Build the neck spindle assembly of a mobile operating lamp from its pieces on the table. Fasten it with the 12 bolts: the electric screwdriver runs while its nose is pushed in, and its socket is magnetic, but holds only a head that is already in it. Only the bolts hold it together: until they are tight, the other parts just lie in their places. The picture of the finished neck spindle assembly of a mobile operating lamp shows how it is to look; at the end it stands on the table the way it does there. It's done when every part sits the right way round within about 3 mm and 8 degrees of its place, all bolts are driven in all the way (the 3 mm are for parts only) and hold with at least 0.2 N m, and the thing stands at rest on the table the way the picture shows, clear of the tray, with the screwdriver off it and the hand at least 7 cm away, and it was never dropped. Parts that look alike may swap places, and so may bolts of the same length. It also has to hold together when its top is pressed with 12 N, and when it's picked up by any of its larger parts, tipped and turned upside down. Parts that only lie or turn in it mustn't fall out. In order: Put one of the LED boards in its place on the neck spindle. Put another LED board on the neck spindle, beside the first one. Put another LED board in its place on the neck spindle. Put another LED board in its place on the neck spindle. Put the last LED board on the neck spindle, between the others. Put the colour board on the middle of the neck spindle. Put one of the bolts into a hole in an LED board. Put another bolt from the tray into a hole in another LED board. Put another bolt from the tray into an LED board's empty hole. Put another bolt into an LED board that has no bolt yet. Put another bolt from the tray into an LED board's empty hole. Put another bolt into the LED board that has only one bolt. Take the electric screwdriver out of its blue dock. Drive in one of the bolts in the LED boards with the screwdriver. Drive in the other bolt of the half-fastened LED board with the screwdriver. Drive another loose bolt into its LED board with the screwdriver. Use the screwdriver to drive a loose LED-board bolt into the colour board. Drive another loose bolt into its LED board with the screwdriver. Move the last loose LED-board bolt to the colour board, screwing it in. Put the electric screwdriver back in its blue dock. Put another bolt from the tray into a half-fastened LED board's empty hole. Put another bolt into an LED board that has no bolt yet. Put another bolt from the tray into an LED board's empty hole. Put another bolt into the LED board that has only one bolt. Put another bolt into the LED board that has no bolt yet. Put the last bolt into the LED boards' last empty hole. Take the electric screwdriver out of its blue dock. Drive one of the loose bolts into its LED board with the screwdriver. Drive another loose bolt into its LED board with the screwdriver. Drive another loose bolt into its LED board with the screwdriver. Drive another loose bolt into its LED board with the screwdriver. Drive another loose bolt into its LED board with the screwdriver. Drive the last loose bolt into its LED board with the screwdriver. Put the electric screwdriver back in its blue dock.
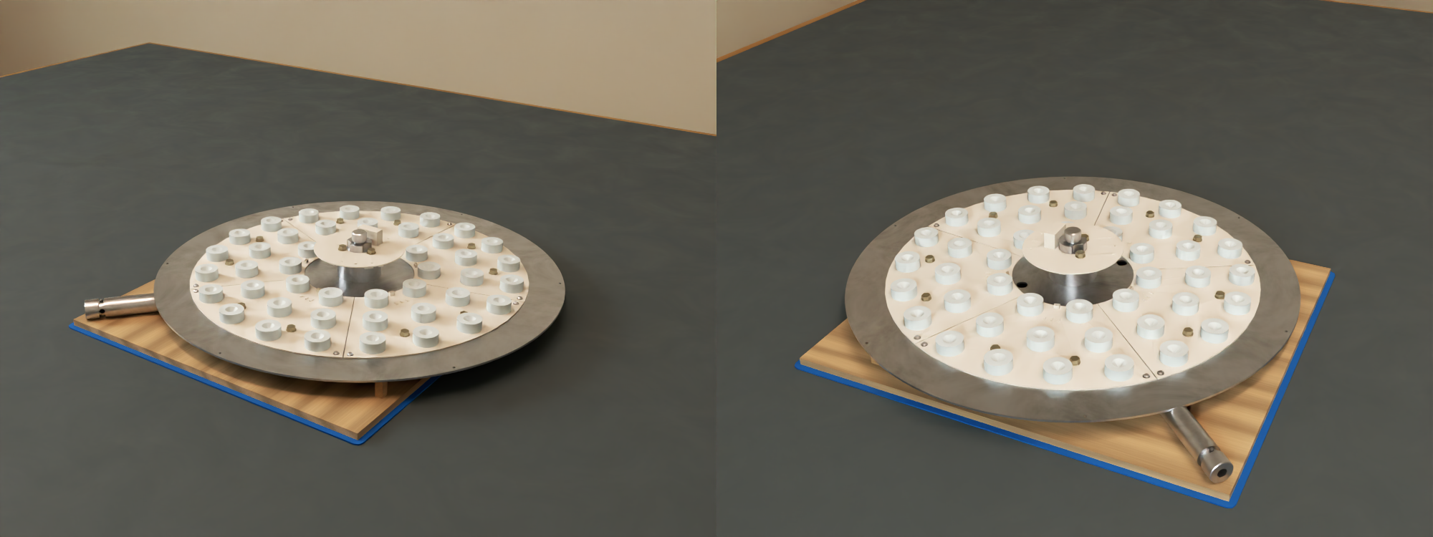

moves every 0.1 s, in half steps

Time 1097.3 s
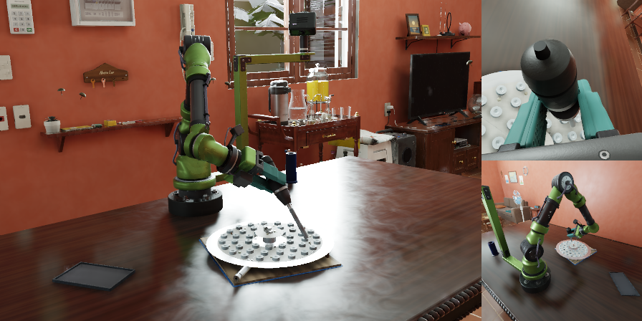C513 R520582544580550534560440447036e471499581

R502502497
R504504495
R505504497
R502504497
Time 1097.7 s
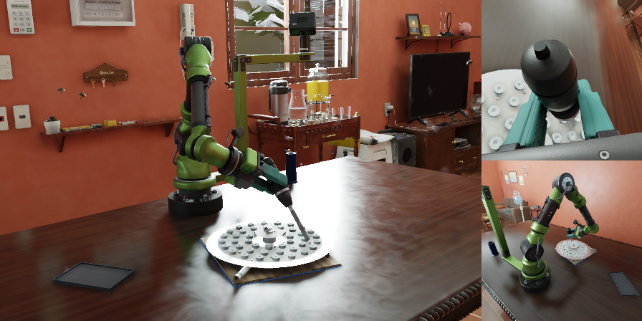C513 R521583544580550534560440447036e471500580

R502502497
R501502498
R501502498
R501502498
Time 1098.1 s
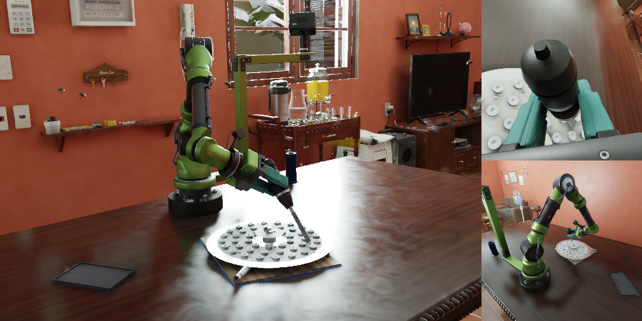C513 R521584543580550534560440447036e471500579

hold
R500500500
R501502498
hold
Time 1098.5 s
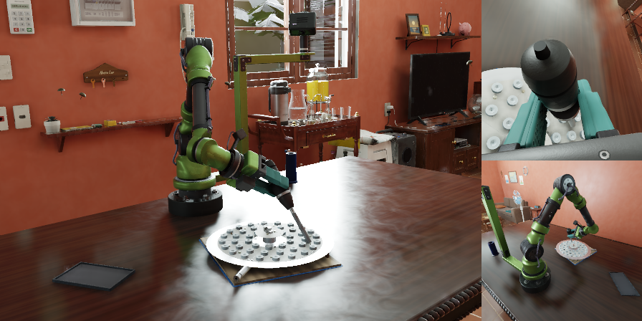C513 R522584543580550534560440447036e472500579

R501500498
R500502500
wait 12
R500500500
R498498499
